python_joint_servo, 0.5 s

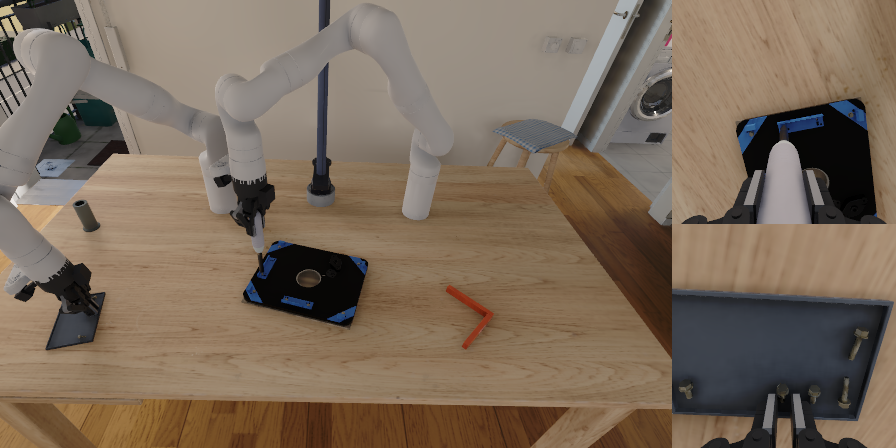R joints -31 50 0 85 -8 53 -36, 512 -549 30, -6 18 -98, -95 -31 0, 10. L joints 54 41 -2 65 1 74 60, 389 -146 204, 0 0 -100, -90 44 0, 30. Camera 1072 28 783, -77 2 -64, 0 100 4
right.servo_j([-0.534, 0.874, -0.007, 1.488, -0.147, 0.932, -0.627])
right.gripper.move(0.010)
left.servo_j([0.943, 0.723, -0.041, 1.135, 0.026, 1.287, 1.049])
left.gripper.move(0.030)

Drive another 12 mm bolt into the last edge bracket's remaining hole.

right.gripper.move(0.000)
left.servo_j([0.944, 0.721, -0.041, 1.138, 0.026, 1.285, 1.047])
left.gripper.move(0.000)
